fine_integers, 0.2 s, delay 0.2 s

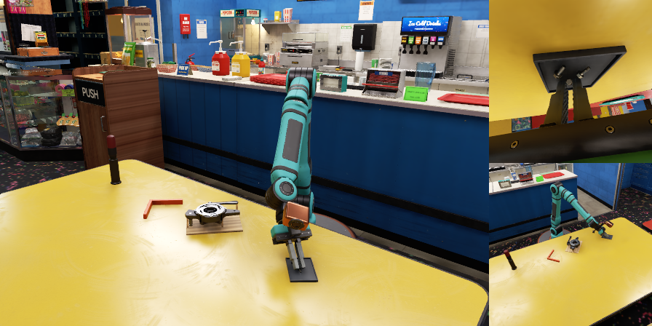R 756 220 780, 55 47 -69, -65 76 0, 8. Base. Camera 1694 491 1424, -85 -41 -33, -43 90 0
75590,21966,77984,-8160,22123,3496,832,0,0,0

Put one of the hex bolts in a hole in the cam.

75569,21017,80641,-7768,22519,3160,0,3,16,0
